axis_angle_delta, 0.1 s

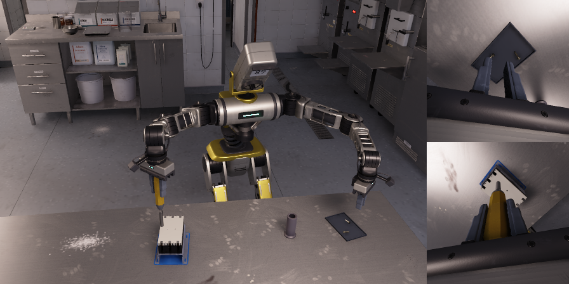R 534 -476 1070, 0 -1 -100, -77 -63 0, 28. L 569 300 882, 0 1 -100, 58 -81 0, 20. Base. Camera 1625 -582 1864, -84 23 -49, 26 97 0

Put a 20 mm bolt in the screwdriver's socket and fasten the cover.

right position: 0.0 0.0 0.1; gripper: 0.0
left position: -2.5 -0.8 -3.8; rotation: -0.04 0.00 -1.00 13.9; gripper: 0.3
base: 0.0 0.0 0.0
